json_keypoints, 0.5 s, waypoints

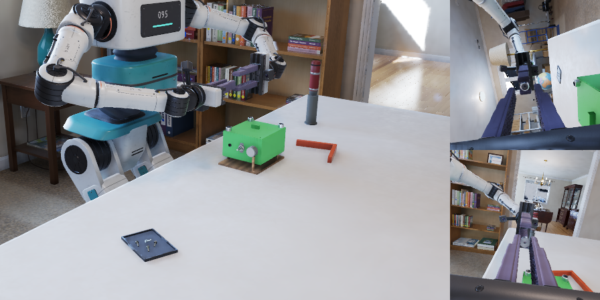R 401 -24 232, 1 100 0, 100 -1 0, 17. L 400 35 231, 0 -100 0, 0 0 -100, 34. Camera 1226 -1449 615, -47 81 -34, 86 51 3
{"right": {"points": [400.5, -143.7, 231.3, 382.8, -23.6, 231.5, 419.5, -23.8, 231.6]}, "left": {"points": [400.5, 155.5, 230.8, 400.3, 35.5, 203.7, 400.3, 35.4, 257.5]}}

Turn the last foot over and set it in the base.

{"right": {"points": [400.4, -134.6, 231.5, 391.2, -14.5, 231.4, 411.2, -14.7, 231.4]}, "left": {"points": [400.8, 155.4, 231.5, 400.6, 35.4, 207.4, 400.5, 35.4, 255.2]}}
